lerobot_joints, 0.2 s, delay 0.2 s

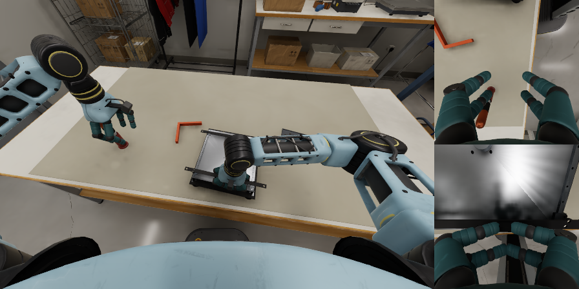R joints 68 32 -90 126 67 -90 -163, 309 -45 90, 1 3 -100, -23 -97 -3, 12, tips 19 -15 108, 19 12 108, -19 5 107, -19 -5 107. L joints 72 69 -58 114 91 -107 34, 422 304 251, 0 1 -100, -98 18 0, 50, tips 19 33 131, 19 -33 131, -19 -33 131, -19 33 131. Torso joints 677. Base. Head 0 55. Camera 125 1 606, 57 0 -82, 0 -100 0
{"right_j1.pos": 68.0, "right_j2.pos": 31.8, "right_j3.pos": -89.9, "right_j4.pos": 126.2, "right_j5.pos": 67.5, "right_j6.pos": -90.2, "right_j7.pos": -162.7, "right_grip.pos": 10, "right_thumb_x.pos": 18.6, "right_thumb_y.pos": -15.4, "right_thumb_z.pos": 108.1, "right_index_x.pos": 18.6, "right_index_y.pos": 12.3, "right_index_z.pos": 108.1, "right_middle_x.pos": -18.6, "right_middle_y.pos": 4.9, "right_middle_z.pos": 107.0, "right_ring_x.pos": -18.6, "right_ring_y.pos": -5.3, "right_ring_z.pos": 106.8, "left_j1.pos": 72.4, "left_j2.pos": 68.9, "left_j3.pos": -57.7, "left_j4.pos": 114.4, "left_j5.pos": 90.6, "left_j6.pos": -106.8, "left_j7.pos": 33.5, "left_grip.pos": 45, "left_thumb_x.pos": 18.5, "left_thumb_y.pos": 33.0, "left_thumb_z.pos": 131.2, "left_index_x.pos": 18.6, "left_index_y.pos": -33.0, "left_index_z.pos": 131.4, "left_middle_x.pos": -18.6, "left_middle_y.pos": -33.3, "left_middle_z.pos": 131.2, "left_ring_x.pos": -18.6, "left_ring_y.pos": 33.3, "left_ring_z.pos": 130.8, "t1.pos": 677.3, "forward.pos": 0.0, "left.pos": 0.0, "turn_left.pos": 0.0, "pan.pos": 0.0, "tilt.pos": 55.1}

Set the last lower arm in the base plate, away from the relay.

{"right_j1.pos": 67.3, "right_j2.pos": 31.9, "right_j3.pos": -90.7, "right_j4.pos": 125.6, "right_j5.pos": 66.2, "right_j6.pos": -89.2, "right_j7.pos": -163.0, "right_grip.pos": 0, "right_thumb_x.pos": 18.6, "right_thumb_y.pos": -6.7, "right_thumb_z.pos": 102.3, "right_index_x.pos": 18.6, "right_index_y.pos": 0.2, "right_index_z.pos": 99.9, "right_middle_x.pos": -18.6, "right_middle_y.pos": -5.2, "right_middle_z.pos": 98.0, "right_ring_x.pos": -18.6, "right_ring_y.pos": 5.0, "right_ring_z.pos": 98.1, "left_j1.pos": 72.4, "left_j2.pos": 68.9, "left_j3.pos": -57.7, "left_j4.pos": 114.4, "left_j5.pos": 90.6, "left_j6.pos": -106.8, "left_j7.pos": 33.5, "left_grip.pos": 45, "left_thumb_x.pos": 18.3, "left_thumb_y.pos": 33.4, "left_thumb_z.pos": 131.0, "left_index_x.pos": 18.6, "left_index_y.pos": -33.2, "left_index_z.pos": 131.4, "left_middle_x.pos": -18.6, "left_middle_y.pos": -33.5, "left_middle_z.pos": 131.4, "left_ring_x.pos": -18.6, "left_ring_y.pos": 33.1, "left_ring_z.pos": 131.2, "t1.pos": 677.4, "forward.pos": 0.0, "left.pos": 0.1, "turn_left.pos": 0.0, "pan.pos": -0.1, "tilt.pos": 55.1}
